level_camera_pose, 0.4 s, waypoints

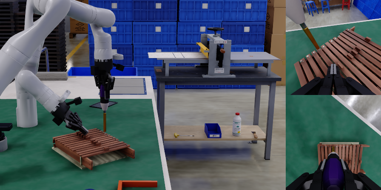R -159 437 1776, 1 100 1, 59 0 -81, 34. L -248 582 1724, 72 70 1, -7 8 -99, 0. Camera 669, 0 24 97, 100 0 0
R460609694501600501559500419034 L438646681572570501493508401000

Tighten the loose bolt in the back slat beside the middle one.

R460610694501600501559500419024 L438647681571570501493509401000
